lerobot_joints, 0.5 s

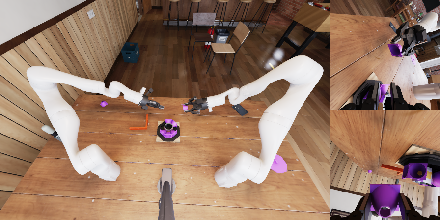R joints -29 53 -28 110 -57 53 -16, 478 -128 141, -1 91 -42, -96 -12 -24, 45. L joints -41 65 -66 115 -13 22 41, 456 66 165, 0 -88 -48, -51 -41 76, 18. Camera -85 4 819, 62 3 -79, 5 -100 0
{"right_j1.pos": -29.4, "right_j2.pos": 53.2, "right_j3.pos": -27.9, "right_j4.pos": 109.9, "right_j5.pos": -57.1, "right_j6.pos": 52.7, "right_j7.pos": -16.2, "right_grip.pos": 53, "left_j1.pos": -40.9, "left_j2.pos": 65.5, "left_j3.pos": -66.4, "left_j4.pos": 114.9, "left_j5.pos": -13.1, "left_j6.pos": 22.3, "left_j7.pos": 41.5, "left_grip.pos": 21}

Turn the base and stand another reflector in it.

{"right_j1.pos": -23.1, "right_j2.pos": 61.1, "right_j3.pos": -32.6, "right_j4.pos": 109.5, "right_j5.pos": -70.4, "right_j6.pos": 50.3, "right_j7.pos": -21.3, "right_grip.pos": 47, "left_j1.pos": -45.2, "left_j2.pos": 80.0, "left_j3.pos": -66.1, "left_j4.pos": 109.1, "left_j5.pos": -23.1, "left_j6.pos": 30.1, "left_j7.pos": 34.4, "left_grip.pos": 21}
